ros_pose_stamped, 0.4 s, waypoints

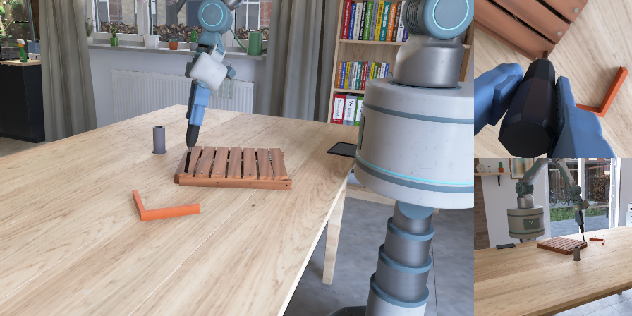R 540 272 178, 13 15 -98, -65 76 3, 29. Base. Camera 65 1122 405, 37 -87 -32, -92 -40 3
pose: {position: {x: 0.5405, y: 0.2724, z: 0.1783}, orientation: {x: -0.344, y: 0.934, z: 0.050, w: 0.087}}
gripper: {position: 0.0290}
base: {forward: 0.0000, left: 0.0000, turn_left: 0.000}

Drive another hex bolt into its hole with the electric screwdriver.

pose: {position: {x: 0.5265, y: 0.2569, z: 0.1738}, orientation: {x: -0.338, y: 0.929, z: 0.066, w: 0.137}}
gripper: {position: 0.0000}
base: {forward: 0.0000, left: -0.0001, turn_left: 0.000}
